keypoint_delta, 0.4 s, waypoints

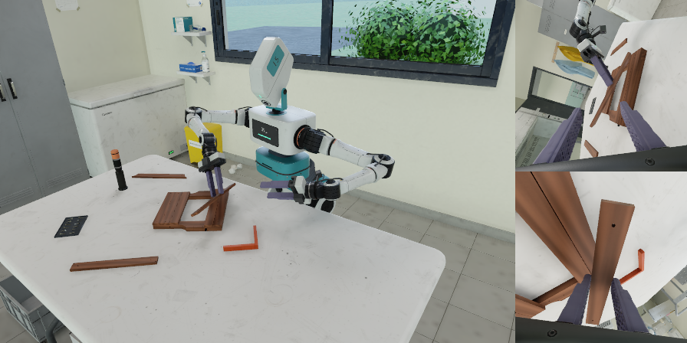R -210 770 1394, 18 70 -70, 79 -53 -32, 35. L 7 701 1272, -91 17 38, 33 85 40, 66. Base. Camera 875, -2 44 90, 100 4 0

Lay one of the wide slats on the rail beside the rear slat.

R475497516476508517467551540 L500500500 B500500500
